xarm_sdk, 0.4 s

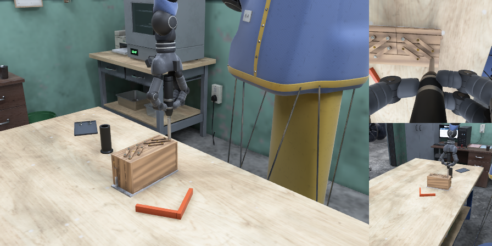R 542 112 225, 0 10 -100, -91 -40 -4, 16, tips 0 -24 159, 15 16 158, -15 13 159. Base. Camera 939 1100 593, -39 -85 -37, -91 41 0
arm.set_servo_cartesian([542.2, 111.7, 224.7, -177.7, 5.2, -65.9])
arm.set_gripper_position(87)
arm.move_thumb(0.0, -23.7, 158.7)
arm.move_index(15.2, 15.8, 157.9)
arm.move_middle(-15.2, 13.0, 159.3)
base.move(0.0, 0.0, 0.0)

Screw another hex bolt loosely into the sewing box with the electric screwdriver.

arm.set_servo_cartesian([541.8, 111.4, 220.8, -177.7, 5.3, -65.9])
arm.set_gripper_position(2)
arm.move_thumb(0.0, -10.8, 151.9)
arm.move_index(15.2, 6.2, 154.2)
arm.move_middle(-15.2, 5.6, 156.0)
